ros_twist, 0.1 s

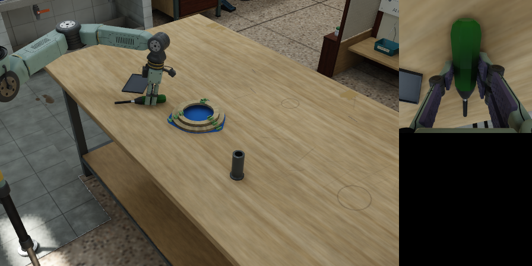R 741 -125 26, -18 10 -98, -49 -87 0, 33. Base. Camera 39 -1313 927, 49 61 -62, 78 -63 0

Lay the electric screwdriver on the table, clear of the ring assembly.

twist: {linear: {x: -0.001, y: 0.002, z: -0.008}, angular: {x: 0.03, y: -0.03, z: -0.01}}
gripper: {position: 0.020}
cmd_vel: {linear: {x: 0.000, y: 0.000}, angular: {z: 0.00}}
